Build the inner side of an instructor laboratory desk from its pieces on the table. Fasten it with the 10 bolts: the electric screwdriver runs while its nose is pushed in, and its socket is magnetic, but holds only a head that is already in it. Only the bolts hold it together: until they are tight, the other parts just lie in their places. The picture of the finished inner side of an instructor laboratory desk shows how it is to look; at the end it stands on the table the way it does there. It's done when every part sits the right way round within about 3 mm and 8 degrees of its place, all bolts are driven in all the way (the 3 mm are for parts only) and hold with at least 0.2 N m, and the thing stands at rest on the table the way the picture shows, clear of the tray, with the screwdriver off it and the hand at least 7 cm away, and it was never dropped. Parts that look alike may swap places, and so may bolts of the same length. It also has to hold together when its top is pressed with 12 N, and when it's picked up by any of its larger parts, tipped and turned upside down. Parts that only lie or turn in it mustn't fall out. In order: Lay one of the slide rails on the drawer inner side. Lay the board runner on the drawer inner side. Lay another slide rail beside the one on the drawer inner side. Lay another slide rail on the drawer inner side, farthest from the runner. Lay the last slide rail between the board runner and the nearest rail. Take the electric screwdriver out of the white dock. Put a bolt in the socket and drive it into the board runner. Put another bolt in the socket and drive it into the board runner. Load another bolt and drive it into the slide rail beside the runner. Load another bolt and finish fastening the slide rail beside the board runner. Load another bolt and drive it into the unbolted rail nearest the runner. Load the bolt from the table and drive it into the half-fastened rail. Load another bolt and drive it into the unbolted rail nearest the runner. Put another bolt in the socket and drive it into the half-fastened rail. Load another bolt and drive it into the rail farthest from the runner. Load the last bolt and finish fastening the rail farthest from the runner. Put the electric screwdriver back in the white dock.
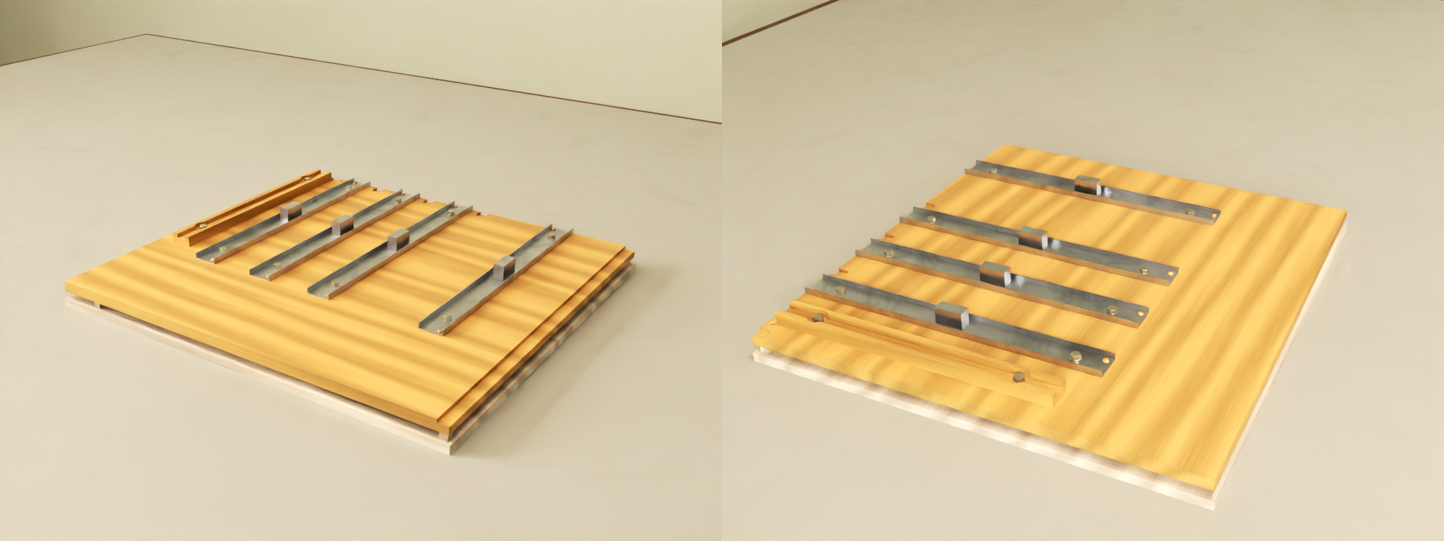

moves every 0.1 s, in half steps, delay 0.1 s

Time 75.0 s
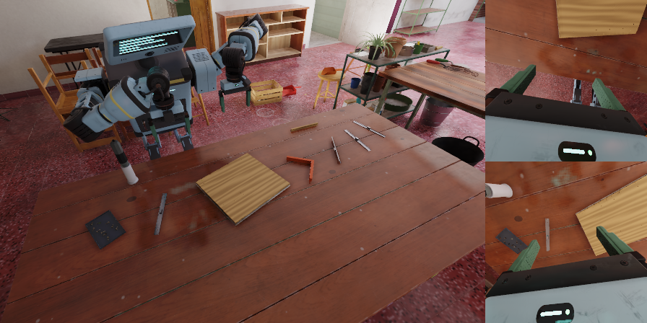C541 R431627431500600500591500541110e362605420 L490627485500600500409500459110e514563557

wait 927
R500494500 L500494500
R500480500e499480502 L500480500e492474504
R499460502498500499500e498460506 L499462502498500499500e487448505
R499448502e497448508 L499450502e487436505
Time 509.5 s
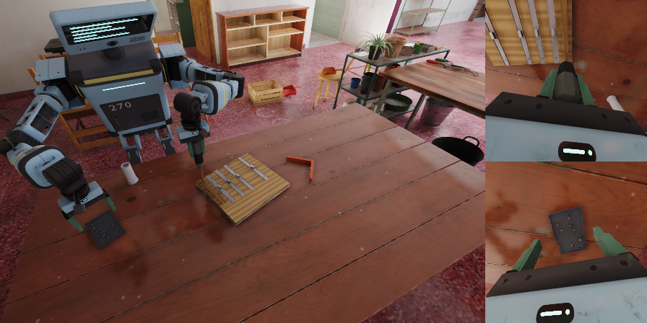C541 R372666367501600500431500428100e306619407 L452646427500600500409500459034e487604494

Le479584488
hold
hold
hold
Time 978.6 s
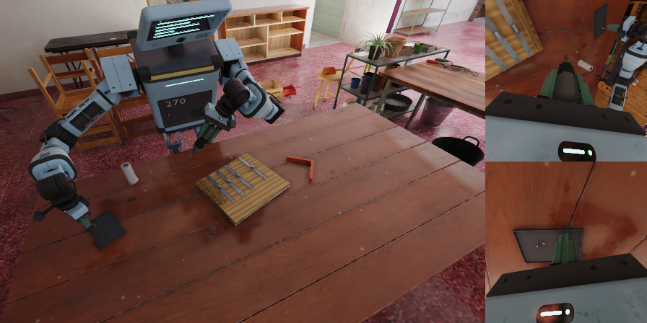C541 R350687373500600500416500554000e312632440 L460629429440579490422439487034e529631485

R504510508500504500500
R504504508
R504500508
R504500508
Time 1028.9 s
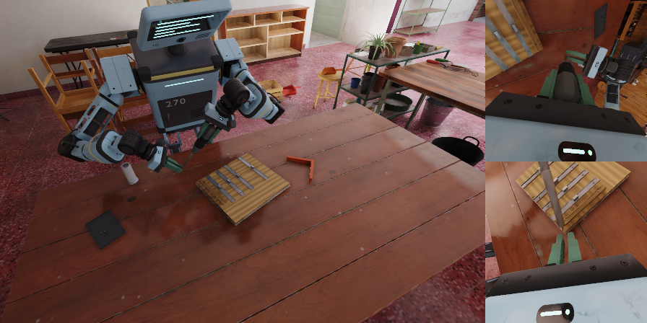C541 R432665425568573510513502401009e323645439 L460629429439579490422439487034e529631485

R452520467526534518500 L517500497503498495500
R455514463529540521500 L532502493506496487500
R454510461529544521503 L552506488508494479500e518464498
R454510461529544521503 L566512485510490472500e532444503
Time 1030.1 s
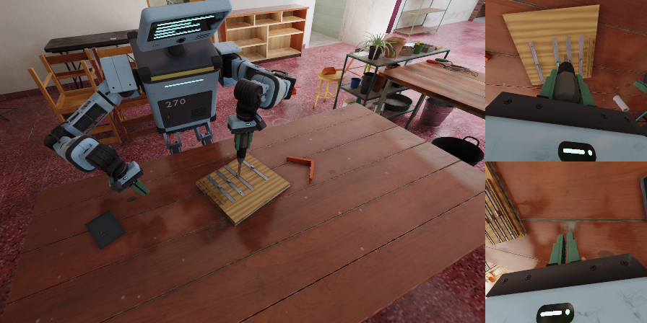C541 R400673400539592505420536453005e315635439 L498635421491600499408491462034e540603486

R453508462516550519504 L532522493502496487500
R455508463513550519492 L510522497501498496500
R453506460512552518500 L498512499
R454508461512552518500 L497502500500500500500
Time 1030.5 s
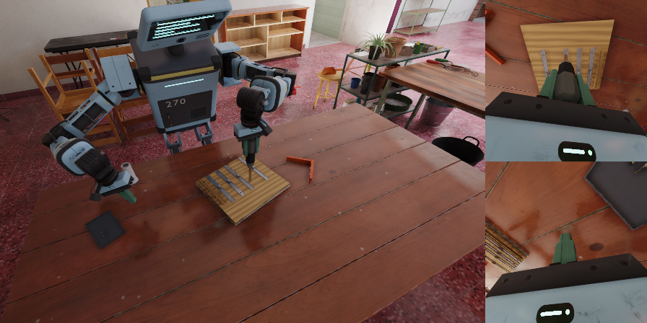C541 R390675391527596504404527492000e316633437 L504640420499600500409499459034e540600486

R454508461509552519500
R456508462507552517500
R454508461506554519500
R452508461505554518500
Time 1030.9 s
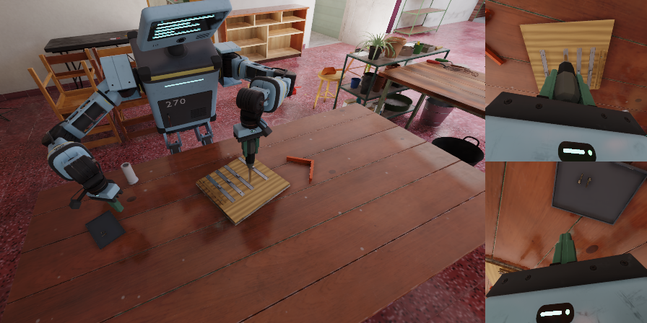C541 R380676382516599503407514533000e317632436 L504640420499600500409500459034e540600486

R452506461503554517500
R452506461501552516500
R460516467500544514500
R471524475499534512500
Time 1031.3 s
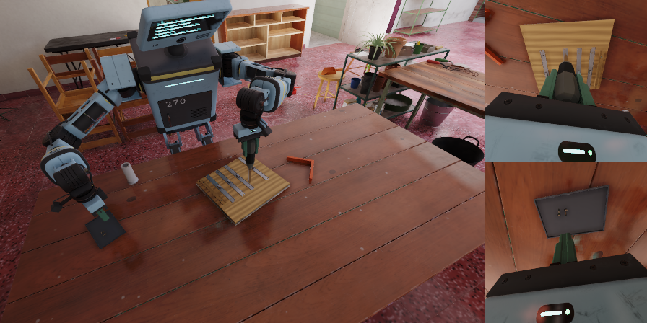C541 R369678374504600501426502567000e319632434 L504640420499600500409499459034e540600486

R485528487498520506500
R493526495
R498516499
hold
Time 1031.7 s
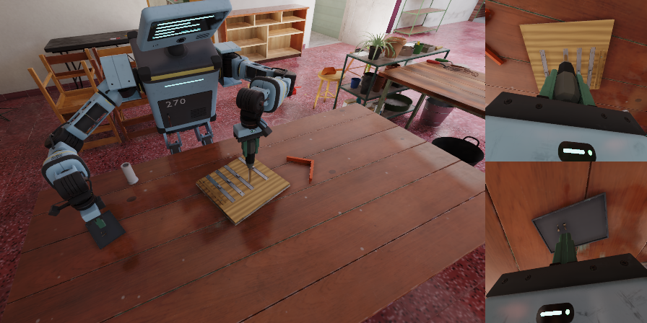C541 R366684371500600500435500576000e321633433 L504640420499600500409499459034e540600486

hold
hold
hold
hold
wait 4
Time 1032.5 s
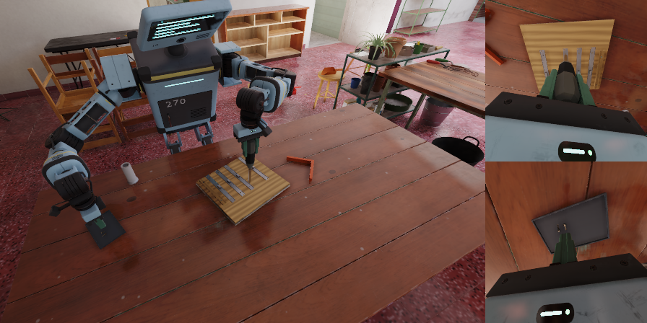C541 R366684371500600500435500576000e321634433 L504640420499600500409499459034e540600486

hold
hold
hold
hold
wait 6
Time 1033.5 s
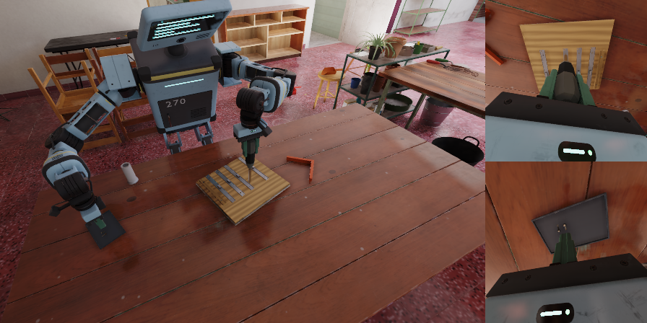C541 R366684371500600500435500576000e321634433 L504640420499600500409499459034e540600486

hold
hold
hold
hold
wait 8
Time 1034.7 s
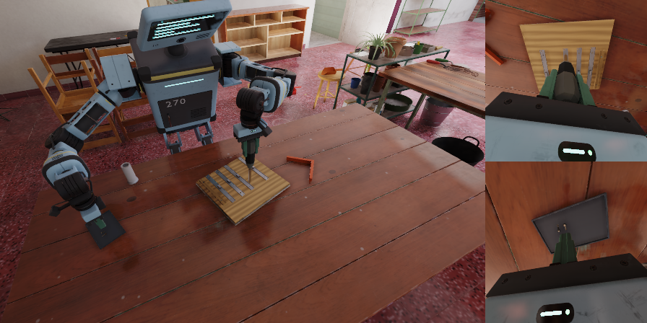C541 R366684371500600500435500576000e321634433 L504640420499600500409499459034e540600486

hold
hold
hold
hold
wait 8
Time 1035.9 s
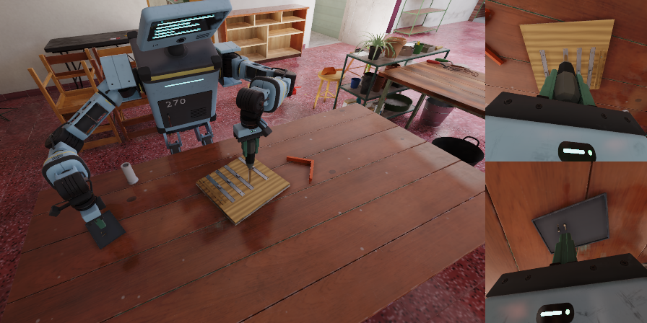C541 R366684371500600500435500576000e321634433 L504640420499600500409499459034e540600486

hold
hold
hold
hold
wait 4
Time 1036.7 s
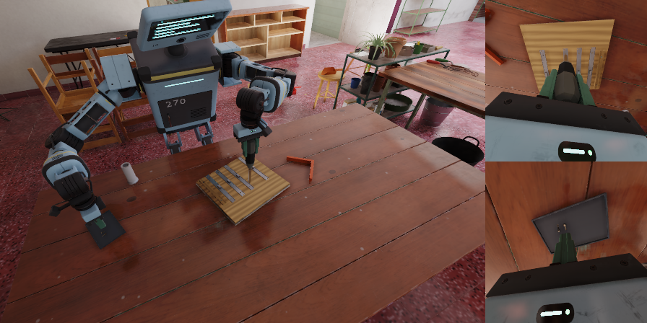C541 R366684371500600500435500576000e321634433 L504640420499600500409499459034e540600486

hold
hold
hold
hold
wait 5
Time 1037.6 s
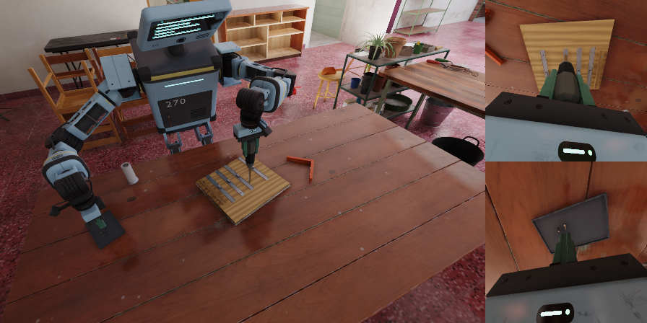C541 R366684371500600500435500576000e321634433 L504640420499600500409499459034e540600486

hold
hold
hold
hold
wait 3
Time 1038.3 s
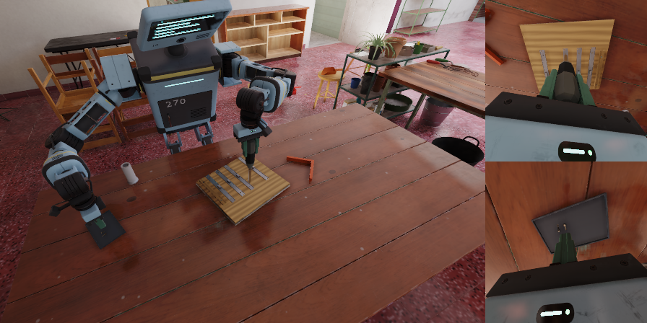C541 R366684371500600500435500576000e321634433 L504640420499600500409499459034e540600486

hold
hold
hold
hold
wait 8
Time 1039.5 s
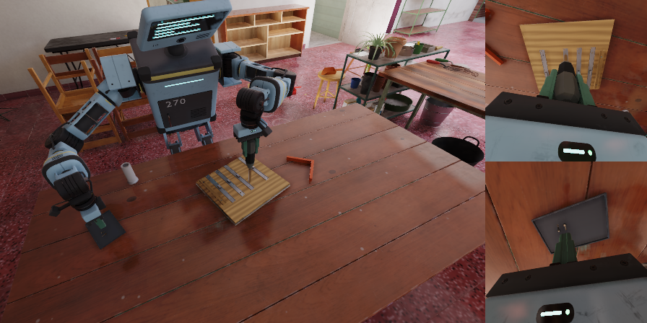C541 R366684371500600500435500576000e321634433 L504640420499600500409499459034e540600486

hold
hold
hold
hold
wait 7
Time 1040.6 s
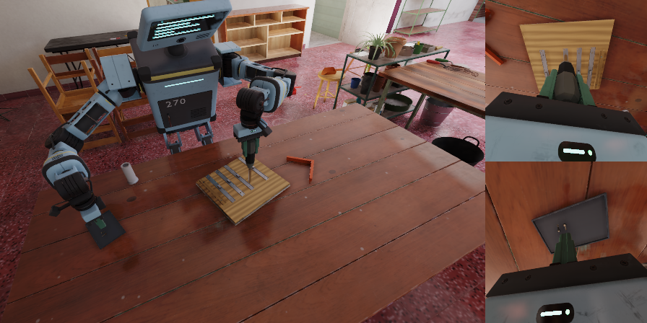C541 R366684371500600500435500576000e321634433 L504640420499600500409499459034e540600486

hold
hold
hold
hold
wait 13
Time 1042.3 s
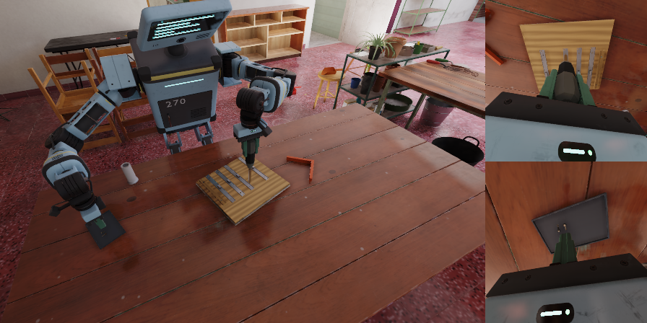C541 R366684371500600500435500576000e321634433 L504640420499600500409499459034e540600486

hold
hold
hold
hold
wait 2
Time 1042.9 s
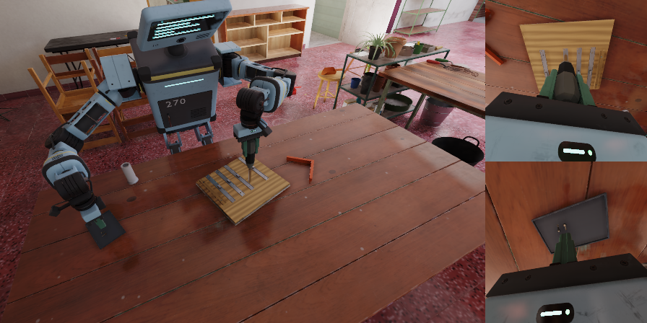C541 R366684371500600500435500576000e321634433 L504640420499600500409499459034e540600486

hold
hold
hold
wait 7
R496502499 L500500500
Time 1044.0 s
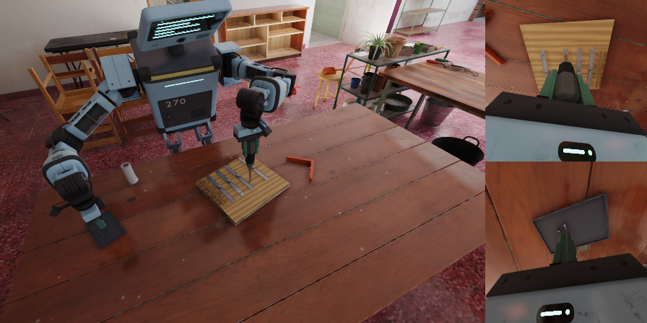C541 R366684371500600500435500576000e321634433 L504640420499600500409499459034e540600486

R486508492500498500500 L500510503
R477514484 L500518503
R472520480500496500500 L499516502
R474522482 L499512502
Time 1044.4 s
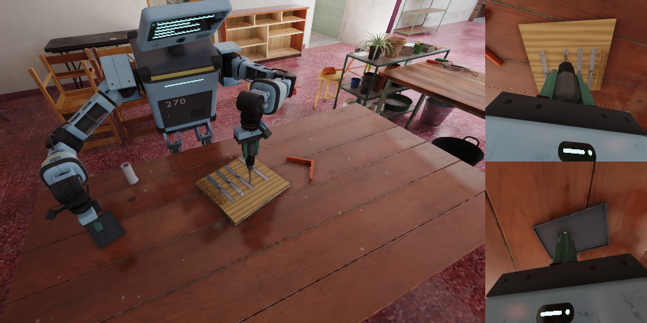C541 R363686368500600500434500575000e321634433 L504643420499600500409499459034e541601487

R484522489499498502500 L499510502
R495518497 L500508500
R502514501 L500504500
R504510505500500500500 L500502500
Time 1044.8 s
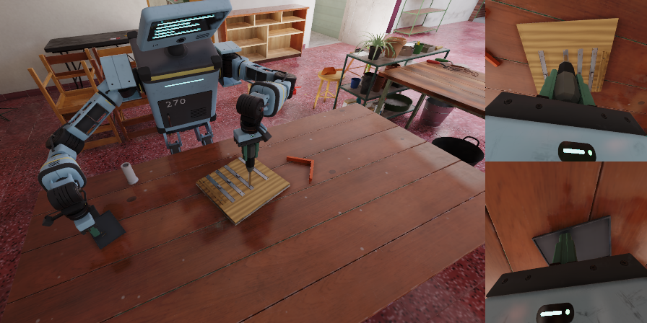C541 R360691366500600500433500574000e321634433 L504646420499600500409499459034e541603487

R507506507
R509500509 L500500500
R509498509
R509500509
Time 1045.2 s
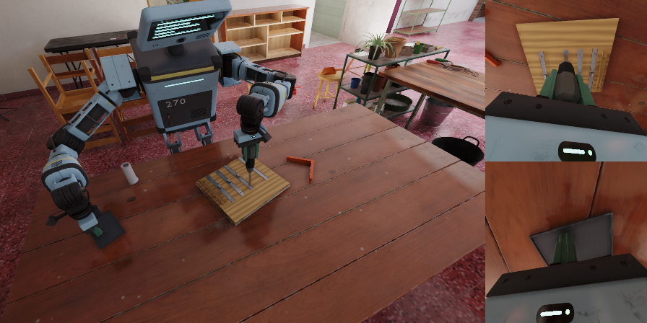C541 R361692368500600500433500574000e321635434 L504647420499600500409499459034e541603487

R509500509
R509496509
R504484505
R507476507500500500514
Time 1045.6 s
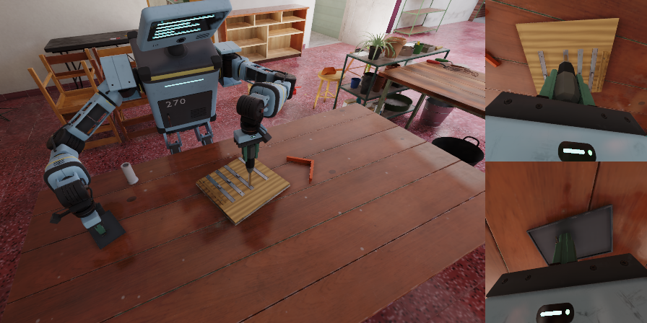C541 R363691370500600500433500574000e321635434 L504647420499600500409499459034e541603487

R521472515500500500508
R531474522500500500509
R528478520
R519486515
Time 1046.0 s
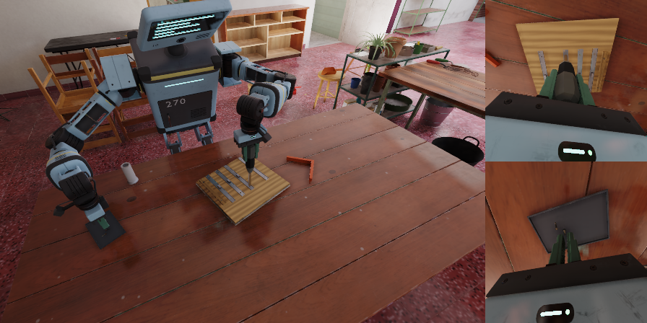C541 R368685373499600500433500574008e321634434 L504647420499600500409499459034e541603487

hold
R502498501
hold
hold
hold
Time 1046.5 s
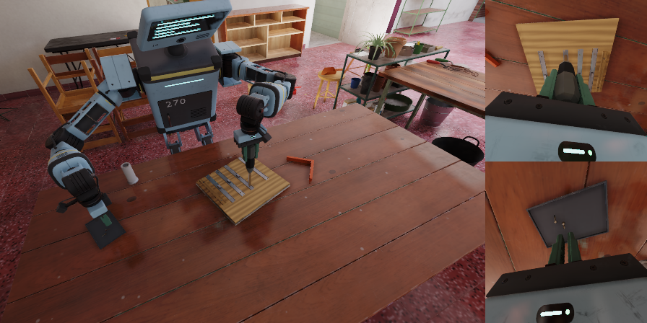C541 R370684374500600500433500574008e321634434 L504647420499600500409499459034e541603487

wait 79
R498506499500504500500 L499500502
R498514496500510500500 L499506502
R499522494500516500500 L500510500
R497526493500518500500 L500510500
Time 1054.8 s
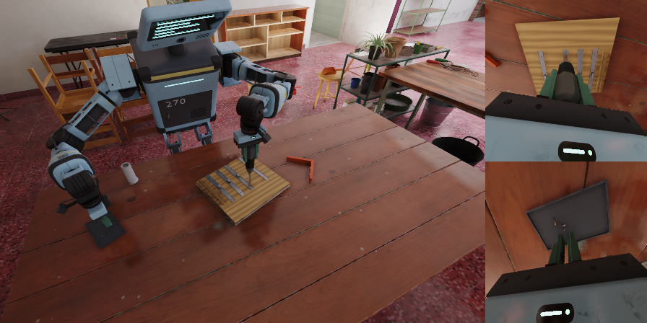C541 R369686374500600500437500577008e321635434 L504648420499600500409499459034e541604487

R496524495500512500500 L500508500
R498522496500506500500
R501516498
R502512501 L502506501
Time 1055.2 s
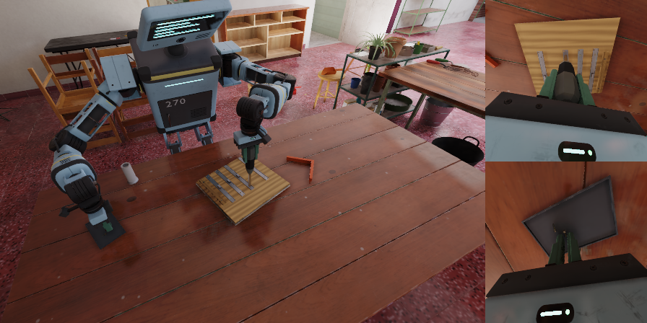C541 R369691373500600500443500582008e322637434 L504648420499600500409499459034e541604487

hold
R500502500500500500492 L500508500
hold
hold
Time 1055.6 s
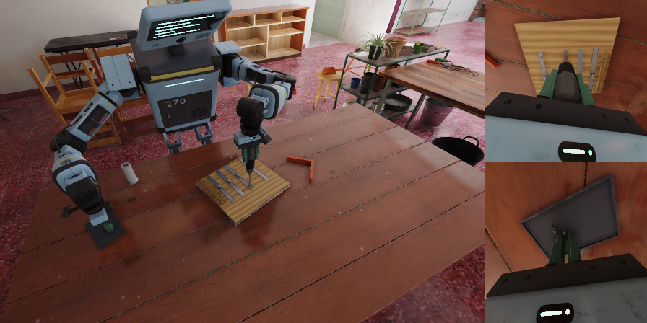C541 R369692373500600500443500582003e322637435 L504648420499600500409499459033e541604487

hold
hold
hold
hold
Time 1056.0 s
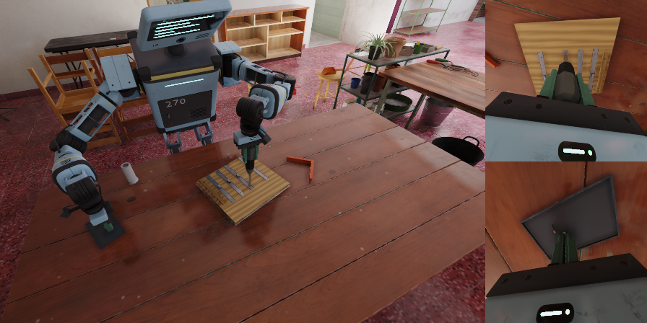C541 R369692373500600500443500582002e322637434 L504649420499600500409499459034e541604487

L502508501
hold
hold
hold
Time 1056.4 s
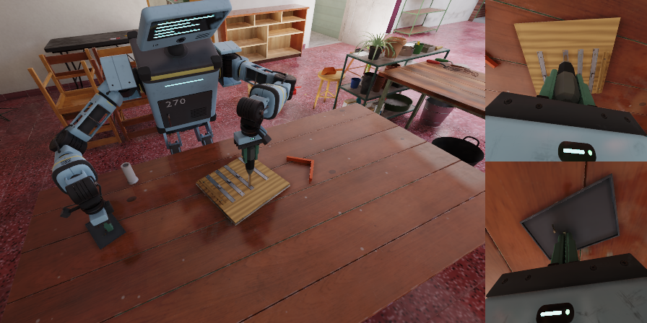C541 R369692373500600500443500582002e322637434 L504649420499600500409499459034e541605487

L500508500
hold
hold
hold
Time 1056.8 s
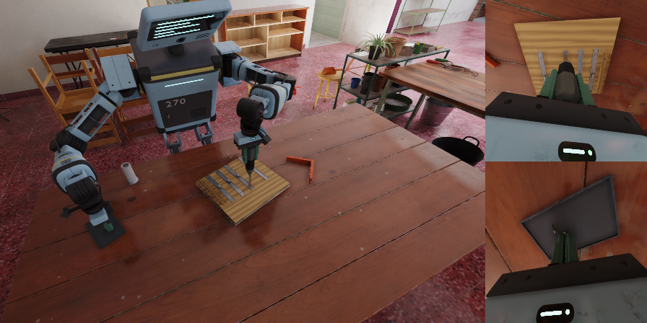C541 R369692373500600500443500582002e322637434 L504649420499600500409499459034e541605487

hold
L500508500
hold
hold
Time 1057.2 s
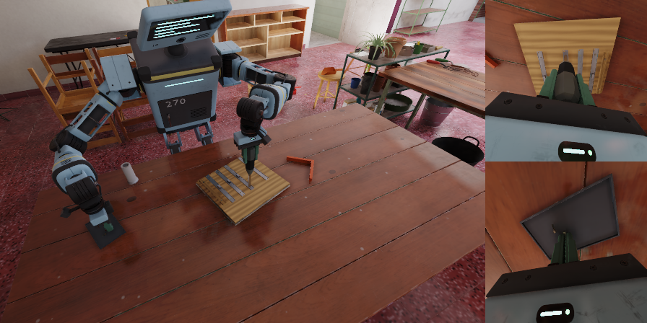C541 R369692373500600500443500582002e322637434 L504649420499600500409499459034e541605487

hold
L500508500
hold
hold
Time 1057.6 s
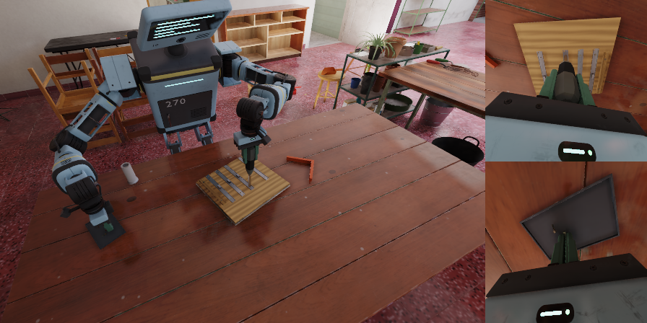C541 R369692373500600500443500582002e322637434 L504649420499600500409499459034e541605487

L502508501
hold
L500510500
hold
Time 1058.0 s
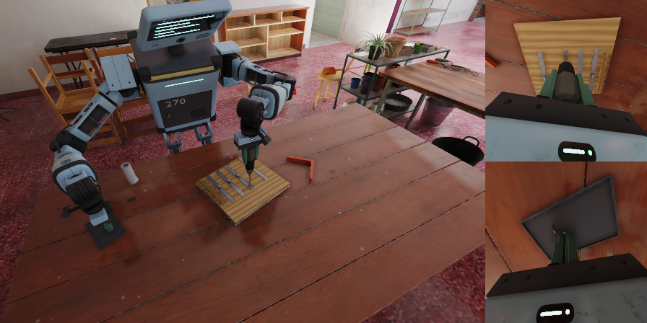C541 R369692373500600500443500582002e322637434 L504649420499600500409499459034e541605487

hold
hold
hold
hold
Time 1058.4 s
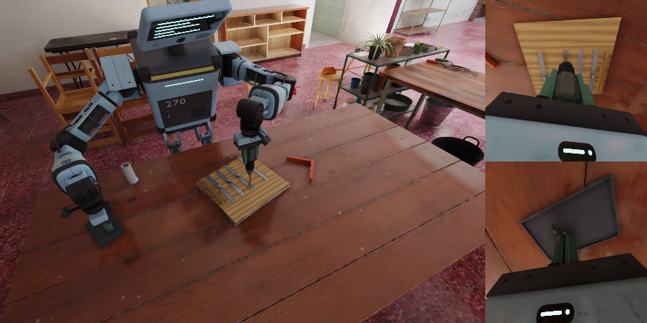C541 R369692373500600500443500582002e322637434 L504650420499600500409499459034e541605487

L502510501
hold
hold
hold
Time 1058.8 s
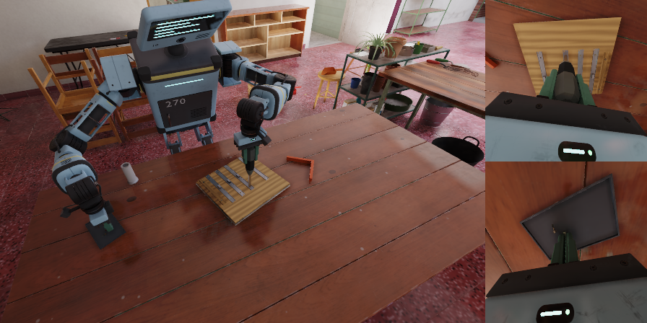C541 R369692373500600500443500582002e322637434 L504650420499600500409499459034e541605487

L500508500
hold
hold
hold
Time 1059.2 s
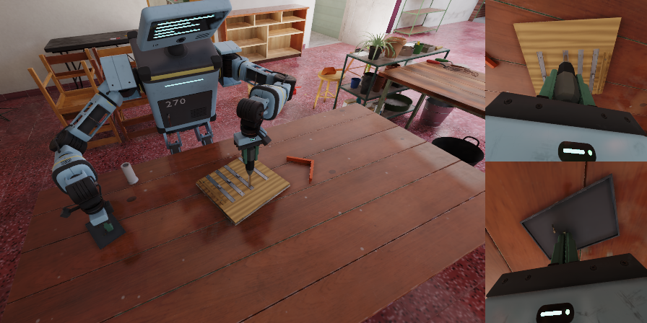C541 R369692373500600500443500582002e322637434 L504650420499600500409499459034e541605487

hold
hold
Le435666484
hold
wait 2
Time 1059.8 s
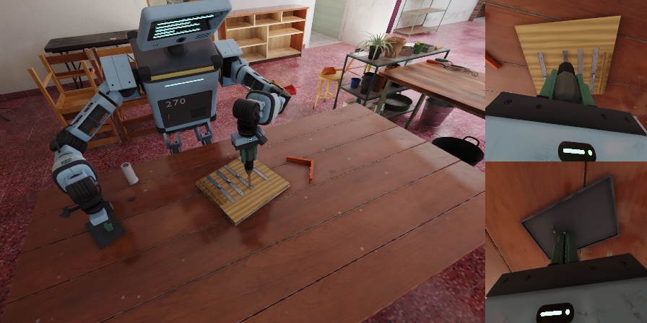C541 R369692373500600500443500582002e322637435 L503649420502600500408502460034e535618484

hold
hold
hold
hold
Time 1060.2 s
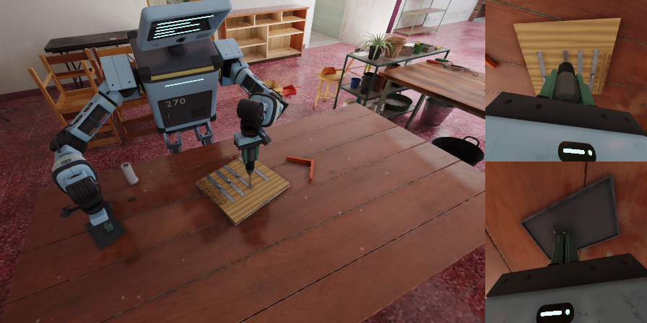C541 R369692373500600500443500582002e322637435 L504650420499600499409499459034e533625485

hold
R500496500 L500504500
R498482499 L500490500e504488498
R502462501501496498500 L497474500502500501500e508474496
R510444510501488496500 L489452502499502504500e509462494
R519442518500476493500 L471436507498506510500e507456493
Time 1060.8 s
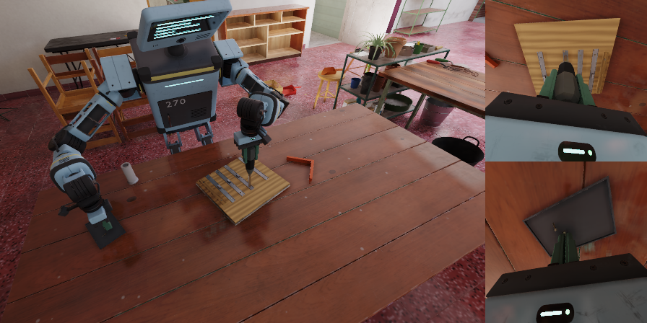C541 R369688373500600501442500581002e322636434 L504648420499600500409499459034e534623485

R531460529501460488500 L450450512496508519500e512464501
R541480536500450486500 L436466514496510527500e515474506
R544490538499446484500 L431476515494512530500e518482510
R542492537497446483500 L428478516493512531500e518486513
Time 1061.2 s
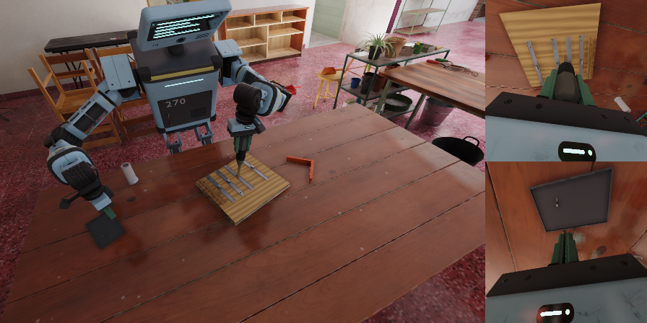C541 R376679379508600501422505562002e319633435 L494637422486599498408486464033e536615484

R542492537495446482500 L428478516491512530500e515488513
R542494537493446483500 L428482513490512532500
R542494537491446481500 L428480513490512532500e499520504
R542494537490446483500 L429480514491512530500
